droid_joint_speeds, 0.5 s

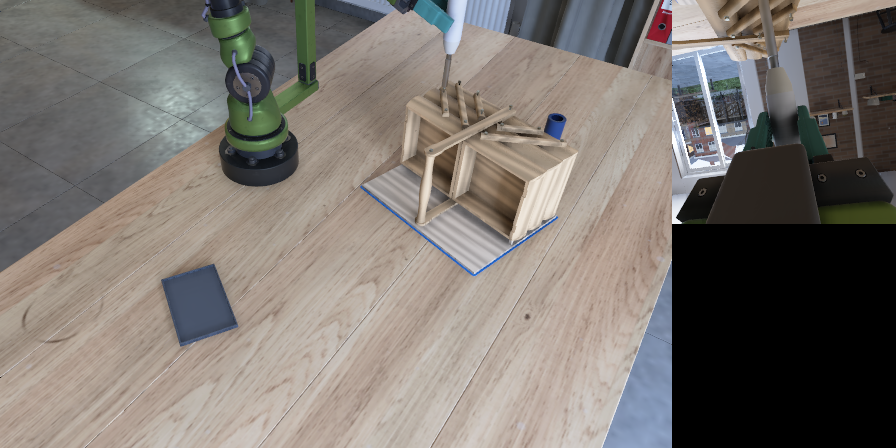R joints -32 -16 28 130 -88 60 -91, 303 218 1085, 92 -1 -39, 1 100 0, 33. Camera 708 -728 1533, -41 59 -69, 82 57 1

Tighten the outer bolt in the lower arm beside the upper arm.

[0.00, 0.02, 0.02, 0.02, -0.03, 0.01, 0.05, 1.00]
